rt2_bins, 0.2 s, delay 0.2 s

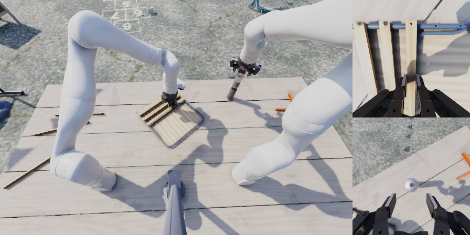R 512 -362 253, 36 -21 -91, -51 -86 0, 63. L 464 3 49, 0 0 -100, -77 -63 0, 17. Camera -92 -3 811, 52 -2 -85, -4 -100 0

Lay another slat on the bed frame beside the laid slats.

0 128 128 128 128 128 128 68 128 128 127 128 128 128 228
